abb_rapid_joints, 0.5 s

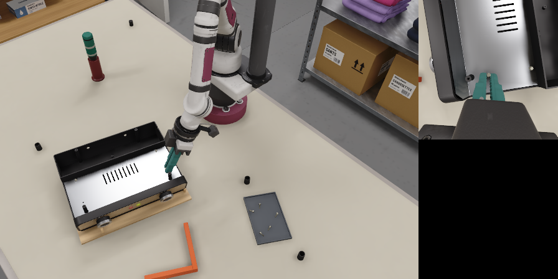R joints -34 27 130 -64 25 111, 328 128 70, 32 -16 -93, -49 -87 -2, 6. Camera 692 695 970, -44 -48 -76, -75 66 1
MoveAbsJ [-33.8,27.1,130.0,-63.9,25.2,110.6], vmax, fine, tool0;
g_MoveTo 5.9;

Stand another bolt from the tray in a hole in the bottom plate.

MoveAbsJ [-34.0,27.1,130.0,-63.9,25.3,110.7], vmax, fine, tool0;
g_MoveTo 20.9;
